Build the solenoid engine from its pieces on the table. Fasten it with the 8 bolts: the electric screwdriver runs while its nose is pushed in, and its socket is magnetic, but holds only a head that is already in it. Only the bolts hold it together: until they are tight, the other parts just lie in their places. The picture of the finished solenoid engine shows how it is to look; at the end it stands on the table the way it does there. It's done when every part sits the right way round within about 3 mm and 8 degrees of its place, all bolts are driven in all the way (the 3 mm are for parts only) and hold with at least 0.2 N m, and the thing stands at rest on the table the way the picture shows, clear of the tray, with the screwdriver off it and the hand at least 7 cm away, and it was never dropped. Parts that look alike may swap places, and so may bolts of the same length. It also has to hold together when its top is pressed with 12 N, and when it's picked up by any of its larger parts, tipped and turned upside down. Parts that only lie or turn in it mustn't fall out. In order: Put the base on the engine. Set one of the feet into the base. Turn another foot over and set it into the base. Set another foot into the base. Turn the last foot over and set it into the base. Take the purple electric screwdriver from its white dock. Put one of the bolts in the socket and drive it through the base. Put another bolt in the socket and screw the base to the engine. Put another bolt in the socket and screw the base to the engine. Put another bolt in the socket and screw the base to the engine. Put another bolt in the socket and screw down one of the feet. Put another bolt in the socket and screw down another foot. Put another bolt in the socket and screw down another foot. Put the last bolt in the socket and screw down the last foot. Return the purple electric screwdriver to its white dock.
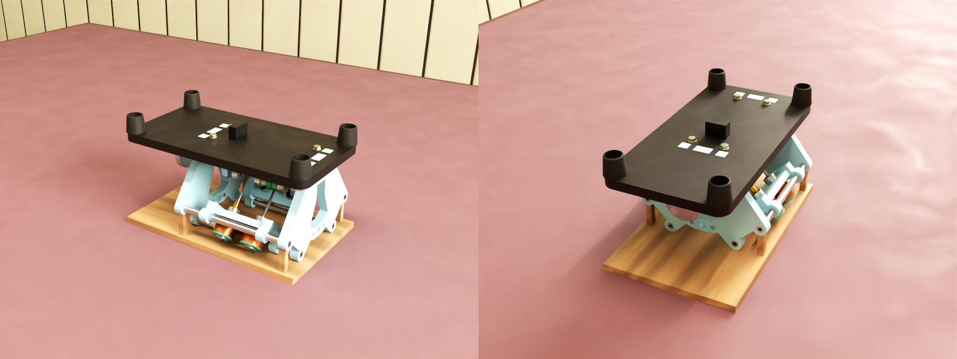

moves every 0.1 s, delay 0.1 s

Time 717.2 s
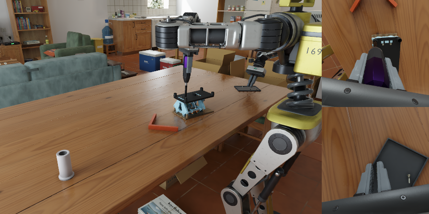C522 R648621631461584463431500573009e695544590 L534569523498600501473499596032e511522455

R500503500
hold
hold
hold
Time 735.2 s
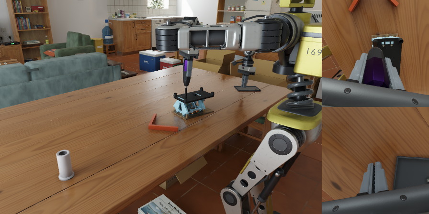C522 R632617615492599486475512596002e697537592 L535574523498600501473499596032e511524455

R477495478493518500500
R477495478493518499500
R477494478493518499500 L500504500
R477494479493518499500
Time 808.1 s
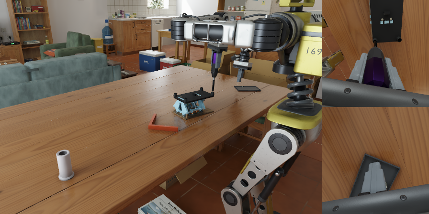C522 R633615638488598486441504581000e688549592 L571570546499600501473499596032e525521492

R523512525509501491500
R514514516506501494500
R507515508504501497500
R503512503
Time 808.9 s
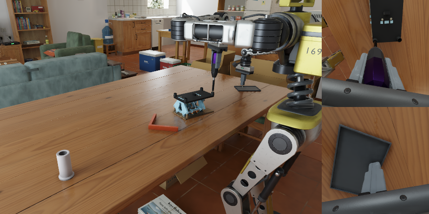C522 R642624648499600499444500583000e685550592 L571570546499600501473499596032e525521492

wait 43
R500502500 L500501499
R500504500 L500503498
R500504500 L500502498
R500504500 L500500499
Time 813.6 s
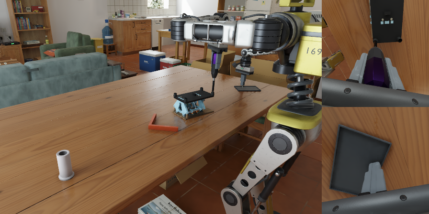C522 R642624648499600499444500583000e685550592 L571571546499600501473499596032e525521491

hold
R500502499
R500501497
R500501494
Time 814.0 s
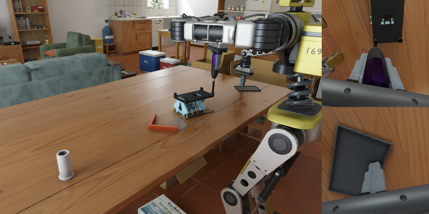C522 R642626648499600499444500583000e684551592 L571571546499600501473499596032e524521491

R500501492
R500502491
R501502491
R500502491
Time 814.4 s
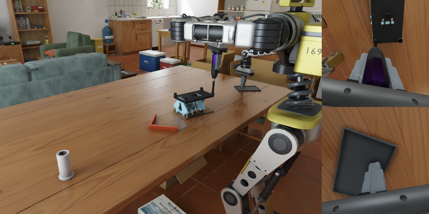C522 R642625645499600499444500583000e687550592 L571571546499600501473499596032e524521491

R500502493
R500501496
R500499498
R500496499
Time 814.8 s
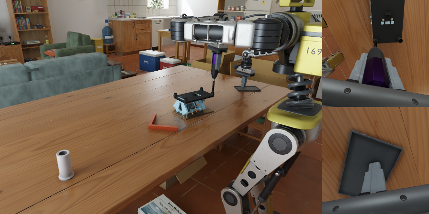C522 R642626642499600499444500583000e689550591 L571571545499600501473499596032e524521491

R500494500
R500494500
hold
hold
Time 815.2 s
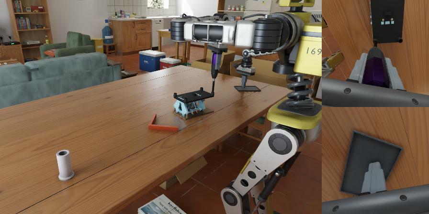C522 R642624642499600499444500583000e690549591 L571571546499600501473499596032e524521491

hold
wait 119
L500500500
L500501501
L500501502
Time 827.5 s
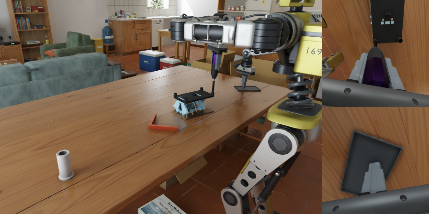C522 R642624642499600499444500583000e690549591 L571571546499600501473499596032e524521491

L501501501
L501502500
L500502500
hold
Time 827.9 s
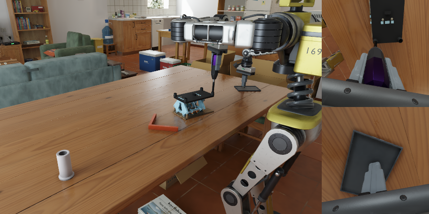C522 R642624642499600499444500583000e690549591 L571572546499600501473499596032e525522492

L499500501
L499499500
L500499498
L501500498
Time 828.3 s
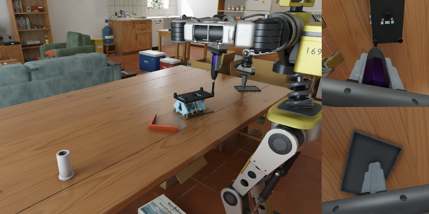C522 R642624642499600499444500583000e690549591 L571572546499600501473499596032e525522491

L502500501
L501500502
L498500501
hold
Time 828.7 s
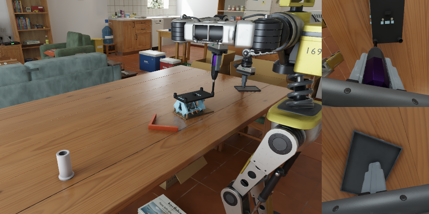C522 R642624642499600499444500583000e690549591 L571572546498600500473499596032e525522492

L499501500
L501501500
hold
hold
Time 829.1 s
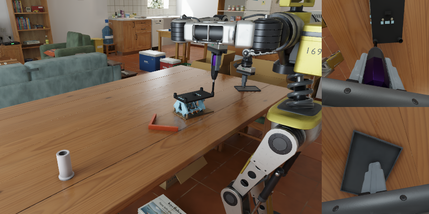C522 R642623642499600499444500583000e690549591 L571572546499600501473499596032e525522492

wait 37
R500500500500500500514 L500502500
R500500500500500500510 L500503500
L500504500
R500499501 L500505500
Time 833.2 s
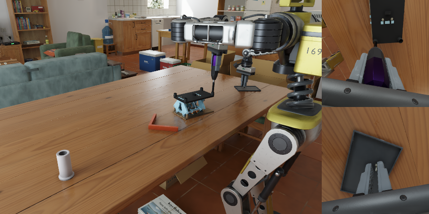C522 R642623642499600499444500583010e690549591 L571573546499600501473499596032e525522492

R500498501 L500505500
R500497500500501500500
R500496500500503500500 L500504500
R502495501500507500500
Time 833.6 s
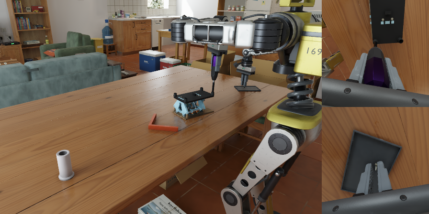C522 R642622642499600499445500583010e690548591 L571573546499600501473499596032e525522492

R503496501500511500500
R504499501499514500500
R504502501499516500500 L499504500
R504503502500516500500
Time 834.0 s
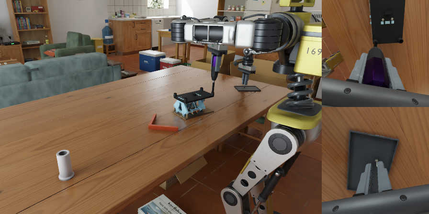C522 R644621642499600499460501592010e691547591 L571573546499600501473499596032e525522492

R503505502500515500500
R503506502500512500500
R502507501500508500500 L500504500
R501506501500505500500
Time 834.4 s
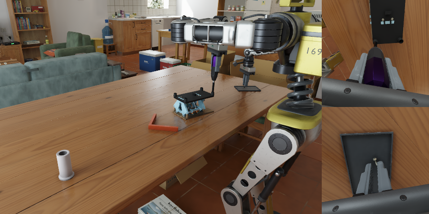C522 R645623643499600499480501598010e691548591 L571574546499600501473499596032e525523491

R500505500
hold
R500501500
hold
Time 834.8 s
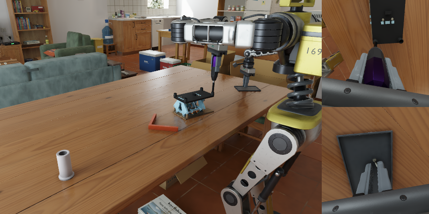C522 R645625643499600499483501598010e691549591 L571574546499600501473499596032e525523491

hold
hold
L500504500
hold
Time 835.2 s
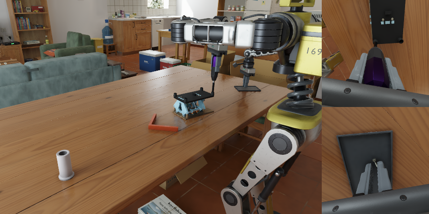C522 R645625643499600499483501598010e691549591 L571574546499600501473499596032e525523492

hold
hold
hold
hold
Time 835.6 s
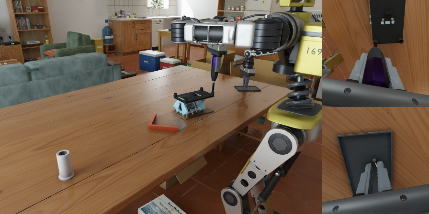C522 R645625643499600499482501598010e691549591 L571574546499600501473499596032e525523492

hold
hold
hold
L500504500
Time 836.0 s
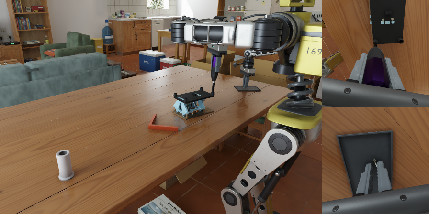C522 R645625643499600499482501598010e691549591 L571574546499600501473499596032e525523492

hold
hold
hold
hold
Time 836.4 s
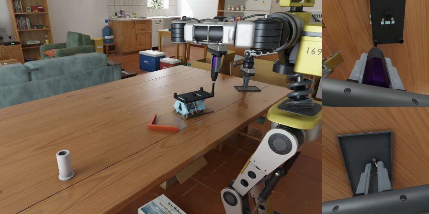C522 R645625643499600499482501598010e691549591 L571574546499600501473499596032e525523492

L499503499
hold
hold
L500503500
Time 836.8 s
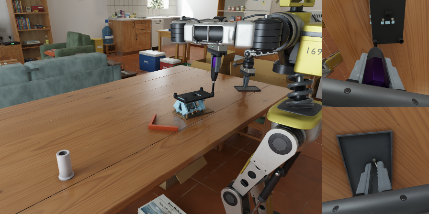C522 R645625643499600499482501598010e691549591 L571574546499600501473499596032e524523491

hold
L500504500
hold
hold
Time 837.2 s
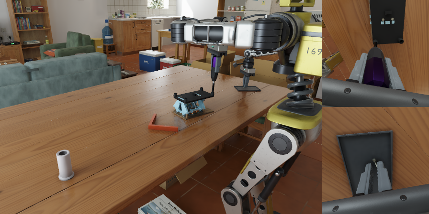C522 R645625643499600499482501598010e691549591 L571575546499600501473499596032e525523491

hold
hold
hold
hold
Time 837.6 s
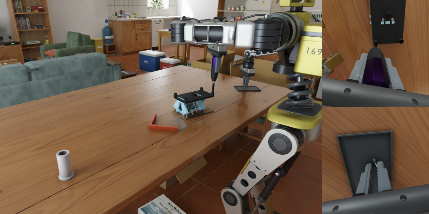C522 R645625643499600499482501598010e691549591 L571575546499600501473499596032e525523491

hold
hold
hold
hold
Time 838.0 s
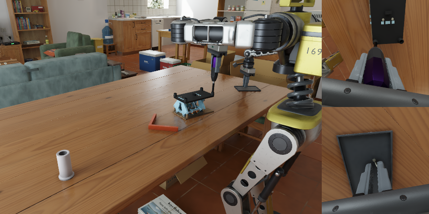C522 R645625643499600499482501598010e691549591 L571575546499600501473499596032e525523491

hold
hold
hold
hold
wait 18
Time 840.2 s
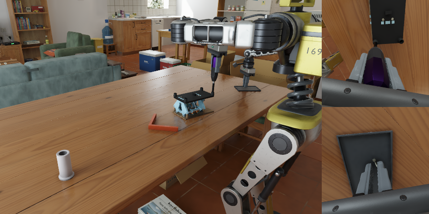C522 R645625643499600499482501598010e691549591 L571575546499600501473499596032e525523491

hold
hold
hold
hold
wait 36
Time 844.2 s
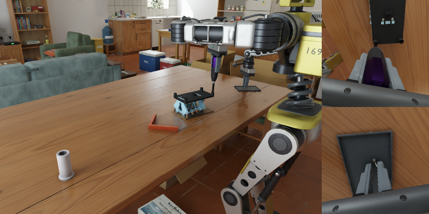C522 R645625643499600499482501598010e691549591 L571575546499600501473499596032e525523491

hold
hold
hold
hold
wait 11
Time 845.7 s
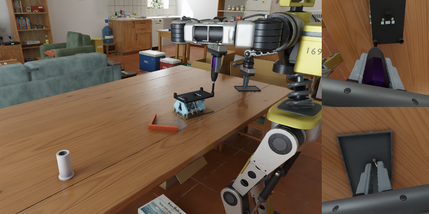C522 R645625643499600499482501598010e691549591 L571575546499600501473499596032e525523491

hold
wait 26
R500503501500498499500
R500506501500495499500
R499507501500494500500
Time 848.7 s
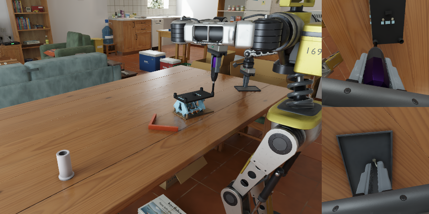C522 R646625643499600499481501598010e690549591 L571575546499600501473499596032e525523491

R499506501500495500500
R500504501500497500500
hold
hold
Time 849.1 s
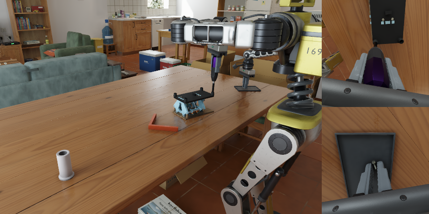C522 R645627644500600499474501597009e689550591 L571575546499600501473499596032e525523491

R500502500500500500490
hold
hold
hold
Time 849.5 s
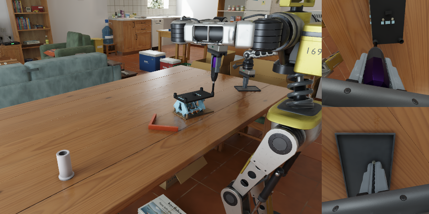C522 R645627644499600499474501597002e689550591 L571575546499600501473499596032e525523491

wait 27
R500501500
R500498500
R498493497499499501500
R494486492498498502500
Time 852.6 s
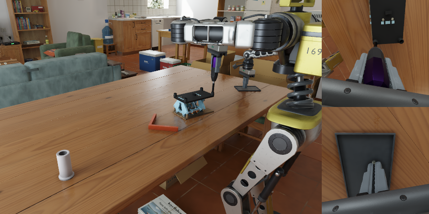C522 R645627644500600499474501597002e689550591 L571575546499600501473499596032e525523491

R487484485495498504500
R479486477493496507500
R472488469490494510500
R468489464489493512500
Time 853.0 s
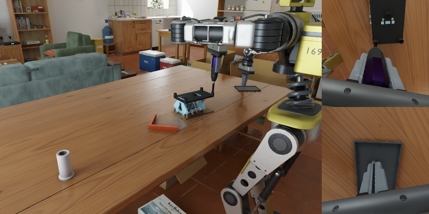C522 R640621637493600493470505595002e692548591 L571575546499600501473499596032e525523491

R466489461488493513500
R465490460488493513500
R465490461488493514500
R464489461489494514500
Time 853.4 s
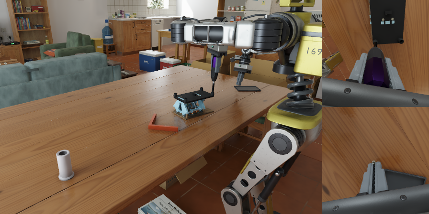C522 R625616621477594475458514590002e693549590 L571575546499600501473499596032e525523491

R463488461489494514500
R464488461490494514500
R465489461490494515500
R465488462490494515500
